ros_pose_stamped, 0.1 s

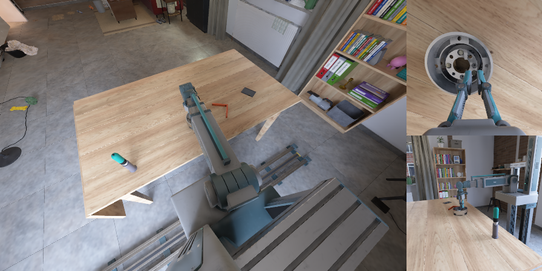R 570 -102 103, -9 -6 -99, -54 84 0, 10. Base. Camera 14 136 844, 45 -26 -85, -50 -87 0
pose: {position: {x: 0.5698, y: -0.1017, z: 0.1032}, orientation: {x: 0.280, y: -0.958, z: 0.018, w: 0.052}}
gripper: {position: 0.0105}
base: {forward: 0.0000, left: 0.0000, turn_left: 0.000}

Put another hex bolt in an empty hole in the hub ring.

pose: {position: {x: 0.5698, y: -0.1017, z: 0.0962}, orientation: {x: 0.280, y: -0.958, z: 0.018, w: 0.052}}
gripper: {position: 0.0000}
